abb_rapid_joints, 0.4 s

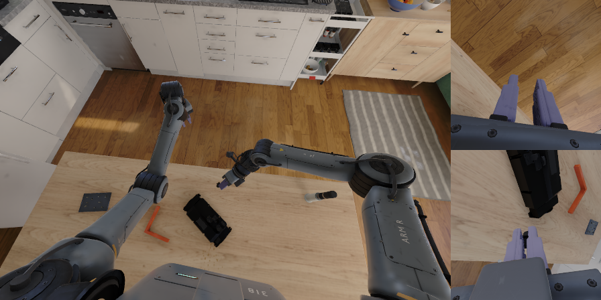R joints 75 20 -111 96 -45 17 -62, 323 40 149, -41 46 -78, -58 53 62, 9. L joints 32 6 -7 78 26 -111 -155, 591 279 214, 0 0 -100, 72 -69 0, 24. Torso joints 677. Base. Head 10 68. Camera 216 10 865, 37 7 -93, 18 -98 0
T_ROB_R: MoveAbsJ [75.5,20.2,-111.0,95.6,-44.7,16.6,-61.6], vmax, fine, tool0;
T_ROB_R: g_MoveTo 8.8;
T_ROB_L: MoveAbsJ [32.3,6.0,-7.2,77.7,25.5,-111.3,-154.8], vmax, fine, tool0;
T_ROB_L: g_MoveTo 24.1;
Set_torso [676.7];
Set_base [0.0,0.0,0.0];
Set_head [10.1,67.9];

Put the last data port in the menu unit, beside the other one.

T_ROB_R: MoveAbsJ [78.8,16.4,-117.6,104.3,-42.9,4.1,-80.2], vmax, fine, tool0;
T_ROB_R: g_MoveTo 0.1;
T_ROB_L: MoveAbsJ [32.2,6.0,-7.2,77.8,25.5,-111.3,-154.7], vmax, fine, tool0;
Set_base [0.1,0.0,0.0];
Set_head [10.3,67.9];
